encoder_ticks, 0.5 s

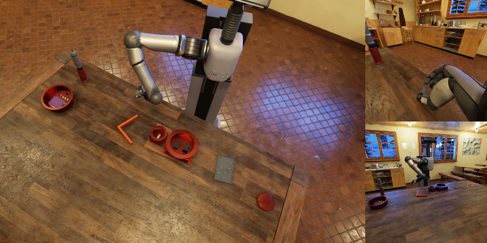R joints 142 72 -11 127 72 98 65, 186 -435 88, 3 -73 -69, -100 -3 -2, 2, tips 14 28 91, 15 50 91, 5 36 62, -8 34 56. Torso joints 768. Base. Camera 982 -152 1168, -52 1 -85, -14 98 10
3662,2863,1920,3499,2870,3159,2792,2,14,28,91,15,50,91,5,36,62,-8,34,56,768,0,0,2048

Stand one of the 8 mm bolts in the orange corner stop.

3396,2765,2293,3484,3220,3072,2967,3,14,28,90,15,50,92,5,36,63,-8,34,56,768,0,0,2048
